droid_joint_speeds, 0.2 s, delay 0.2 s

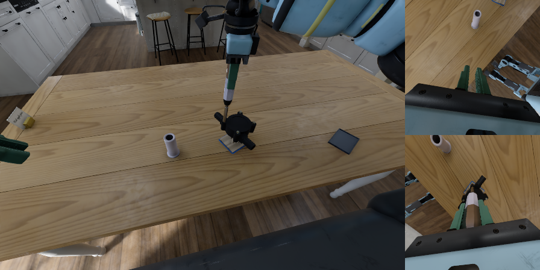R joints 135 31 -88 83 -78 101 -19, 567 -173 1029, 1 0 -100, 96 -29 1, 28. L joints 98 63 -32 129 -75 100 5, 403 254 1050, 21 -37 -91, -87 -50 0, 15. Torso joints 362. Base. Head -12 50. Camera 205 -16 1258, 63 -13 -77, -21 -98 0

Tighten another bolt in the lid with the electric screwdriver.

[0.07, 0.12, 0.04, 0.04, 0.04, 0.10, -0.06, 1.00, 0.00, -0.01, -0.01, -0.01, -0.01, 0.00, 0.00, 0.86, 0.000, 0.000, 0.000, 0.00, 0.00, 0.00]
